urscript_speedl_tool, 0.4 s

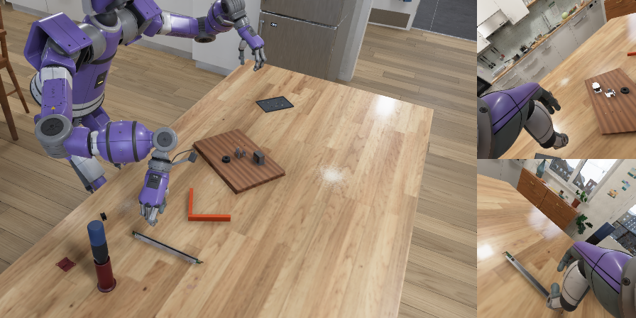R -161 861 809, -2 100 -5, -23 -5 -97, 15, tips 17 26 106, 17 68 108, 6 43 74, -10 40 66. L 95 680 1454, 0 100 0, -82 0 58, 48, tips 15 -15 124, 24 -78 126, 6 -79 125, -10 -41 66. Base. Camera 1717, 5 62 79, 100 -8 0

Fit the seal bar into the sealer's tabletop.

speedl(in_tool([0.024, 0.018, 0.095, -0.03, -0.01, 0.40]), a=5) # right
rq_move(213) # right
set_thumb([0.000, 0.000, 0.000]) # right
set_index([0.000, 0.000, 0.000]) # right
set_middle([0.000, 0.000, 0.000]) # right
set_ring([0.000, 0.000, 0.000]) # right
speedl(in_tool([0.000, 0.000, 0.000, 0.00, 0.00, 0.00]), a=5) # left
rq_move(126) # left
set_thumb([0.000, 0.000, 0.000]) # left
set_index([0.000, 0.000, 0.000]) # left
set_middle([0.000, 0.000, 0.000]) # left
set_ring([0.000, 0.000, 0.000]) # left
set_base([0.000, 0.000, 0.000])
